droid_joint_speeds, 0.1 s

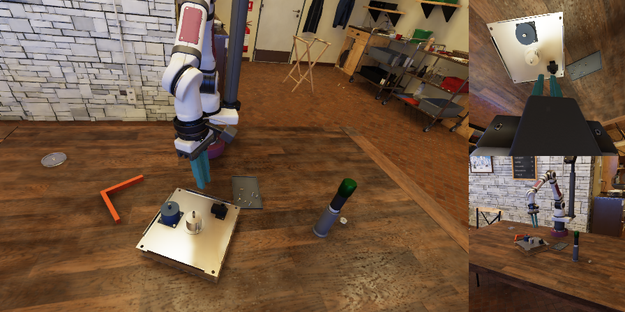R joints 11 21 103 -7 66 94, 384 -33 948, 3 16 -99, -78 63 8, 12. Camera 755 -66 1329, -75 20 -62, 17 98 11

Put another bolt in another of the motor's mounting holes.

[0.43, -0.35, 0.99, 1.58, -0.35, -1.90, 0.85]
